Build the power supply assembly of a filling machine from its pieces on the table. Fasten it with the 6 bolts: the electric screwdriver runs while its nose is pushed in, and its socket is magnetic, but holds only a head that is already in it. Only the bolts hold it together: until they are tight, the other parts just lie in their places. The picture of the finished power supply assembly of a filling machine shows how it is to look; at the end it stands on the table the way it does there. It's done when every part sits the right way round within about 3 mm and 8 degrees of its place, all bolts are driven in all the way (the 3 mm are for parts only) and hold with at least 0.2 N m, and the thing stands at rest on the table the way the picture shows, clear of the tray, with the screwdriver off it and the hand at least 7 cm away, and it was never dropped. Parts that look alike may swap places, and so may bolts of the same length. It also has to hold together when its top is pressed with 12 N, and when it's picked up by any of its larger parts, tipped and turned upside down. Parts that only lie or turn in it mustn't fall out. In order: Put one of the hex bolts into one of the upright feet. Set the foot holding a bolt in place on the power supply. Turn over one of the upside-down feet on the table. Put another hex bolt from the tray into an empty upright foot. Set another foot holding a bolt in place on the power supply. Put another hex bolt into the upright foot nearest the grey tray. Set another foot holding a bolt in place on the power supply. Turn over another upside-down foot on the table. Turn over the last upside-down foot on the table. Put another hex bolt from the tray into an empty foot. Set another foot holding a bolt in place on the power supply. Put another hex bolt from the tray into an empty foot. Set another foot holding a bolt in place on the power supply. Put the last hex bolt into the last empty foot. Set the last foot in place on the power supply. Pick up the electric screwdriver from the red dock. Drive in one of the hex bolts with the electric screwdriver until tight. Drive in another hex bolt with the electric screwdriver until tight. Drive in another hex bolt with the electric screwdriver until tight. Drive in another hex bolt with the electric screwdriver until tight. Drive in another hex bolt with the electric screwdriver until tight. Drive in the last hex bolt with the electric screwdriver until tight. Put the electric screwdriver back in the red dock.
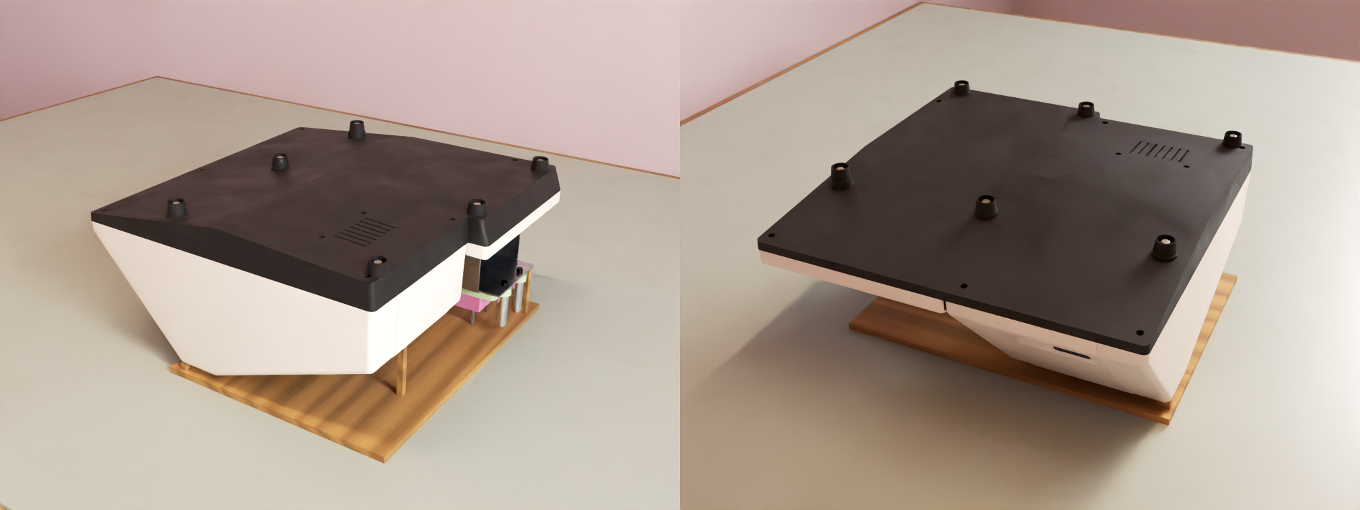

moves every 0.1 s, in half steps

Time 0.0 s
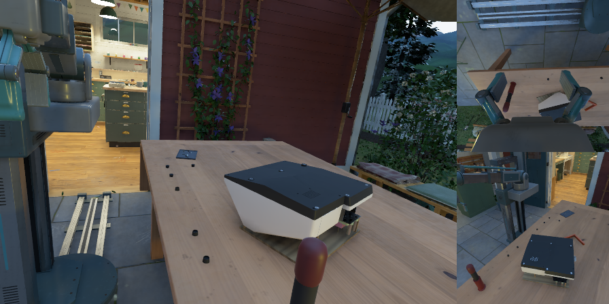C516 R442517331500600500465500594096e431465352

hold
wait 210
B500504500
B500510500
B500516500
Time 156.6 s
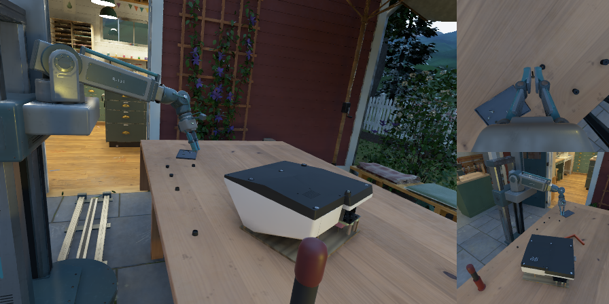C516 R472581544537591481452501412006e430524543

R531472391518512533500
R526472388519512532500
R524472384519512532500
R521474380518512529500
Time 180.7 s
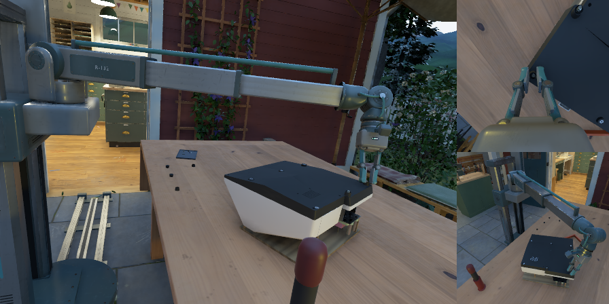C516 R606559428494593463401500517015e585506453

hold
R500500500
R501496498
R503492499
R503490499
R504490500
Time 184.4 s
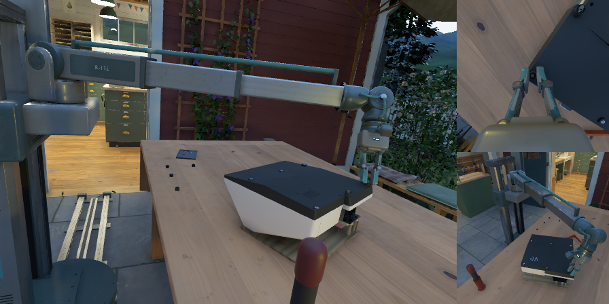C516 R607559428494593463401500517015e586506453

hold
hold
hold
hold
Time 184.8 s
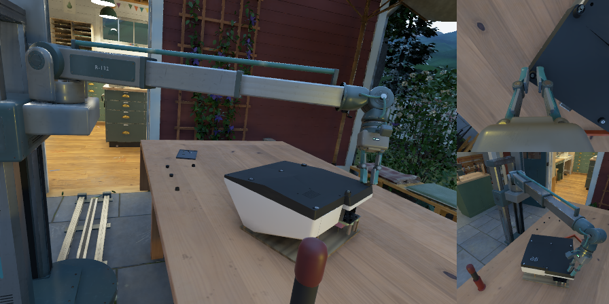C516 R607559428494593463401500517015e586506453

hold
hold
R500502500
R500504500
hold
R500506500
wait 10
R500504500
R500504500500500500514
R500504500500500500510
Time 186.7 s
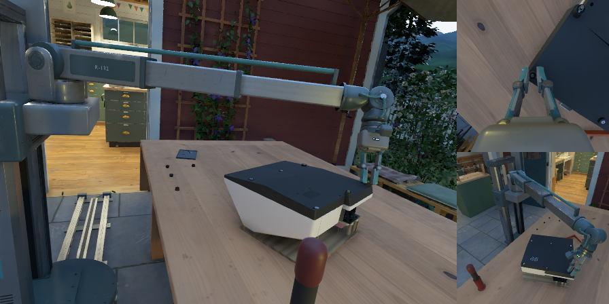C516 R607559428494593463401500517015e586506453

hold
hold
hold
R500496500
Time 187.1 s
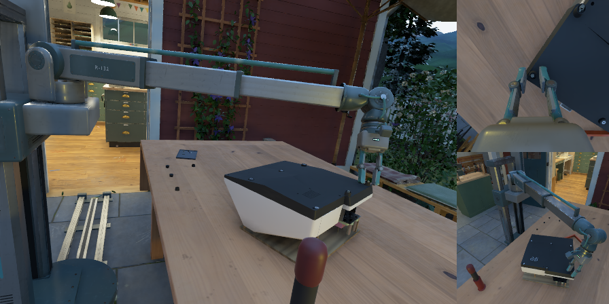C516 R607560428494593463401500517025e586506453

R501488503
R501476505
R502466508
R503462511
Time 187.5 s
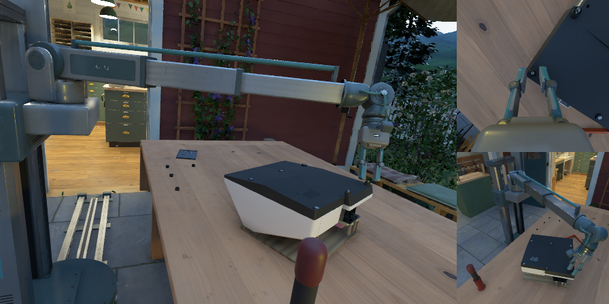C516 R607557429494593463401500517025e586504453

R502466513
R503474511
R502482508
R501488505
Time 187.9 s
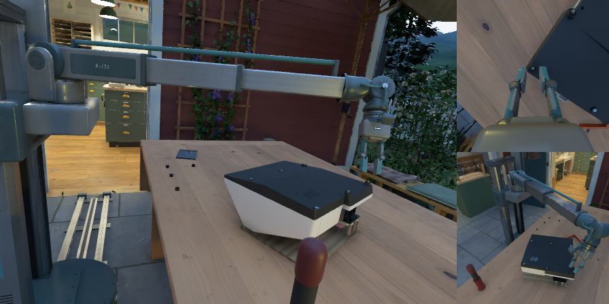C516 R607552431494593463401500517025e586499455

hold
hold
hold
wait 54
R499498502500500500487
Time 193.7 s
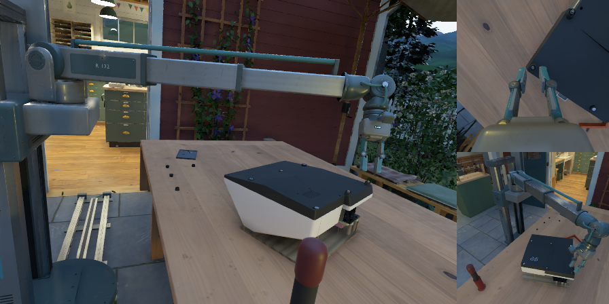C516 R607551431494593463401500517025e586499455

R498490503502504501500
R490480508502508501500
R479472520503514499500
R465468535503520499500
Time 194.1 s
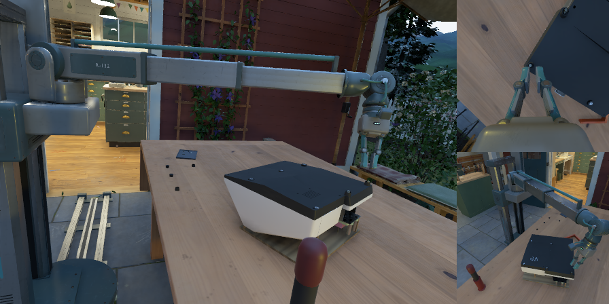C516 R606549432492593464402500520012e586496456

R448472553503528499500
R436476567505534499500
R425482577505538499500
R419484583505540499500
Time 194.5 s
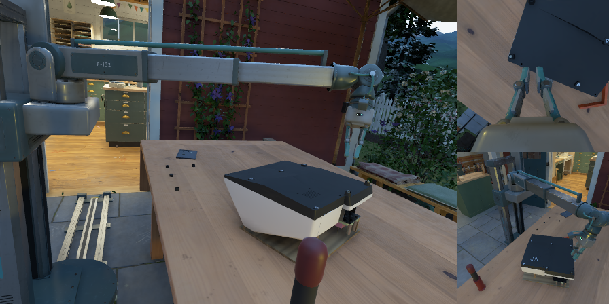C516 R597545441488594468407500536012e579492462

R415490587503542499500
R412494588503542499500
R410498586503542499500
R412502588503542499500
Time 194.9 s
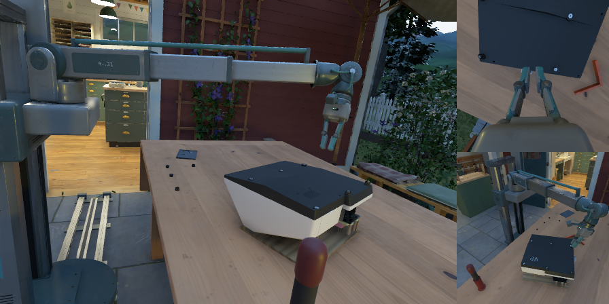C516 R582544457481595473419500558012e569491472

R413506590503542499500
R414508591502544501500
R414510589502542501500
R414512589500542500500
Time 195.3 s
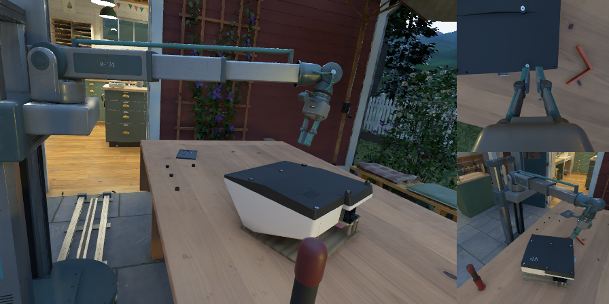C516 R570545470476595478432500574012e558492482

R415514587499542502500
R417516591499542502500
R417518591500542504500
R414518591500542504500
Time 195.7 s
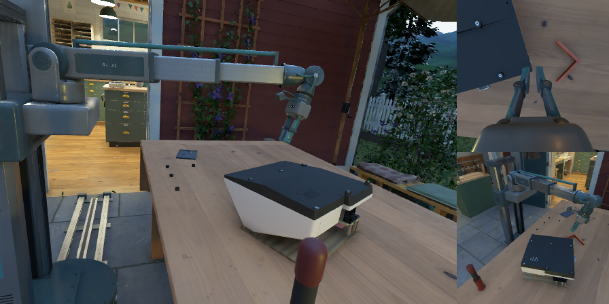C516 R557547484472595484451500587012e548494492

R412518592500542504500
R412520592500540504500
R413522593499540506500
R413522593499540506500
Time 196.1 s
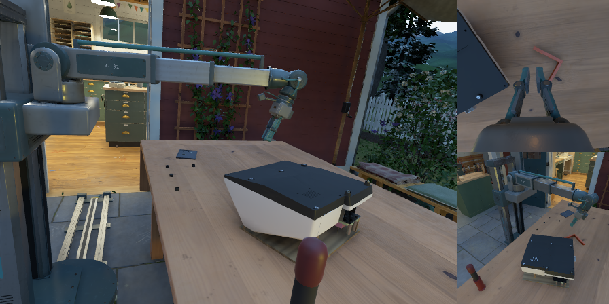C516 R543550498467594490472500596012e537497501

R413524593499540506500
R414524591499542509500
R414526591501540510500
R414528591501540510500
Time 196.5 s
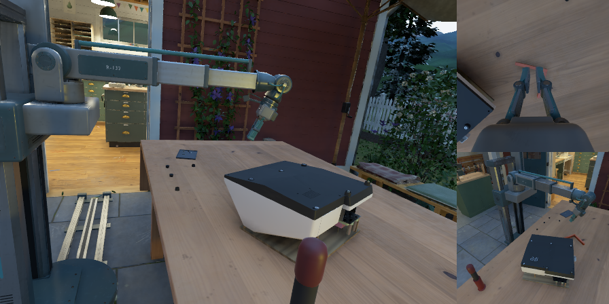C516 R529554513461592497494500600012e527501510

R413528590501540510500
R413528590502540513500
R415528590502540513500
R417530591504540514500
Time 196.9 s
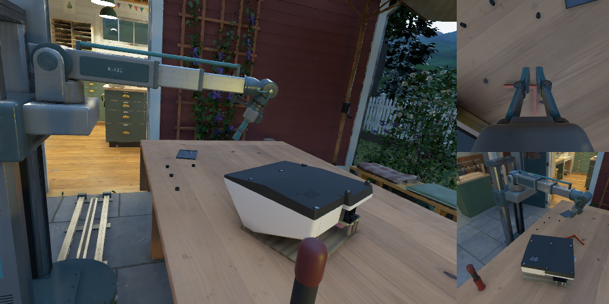C516 R516558527456590507515500599012e516506518

R415530590504538514500
R414530589505538515500
R416528588507538516500
R418530589509538517500
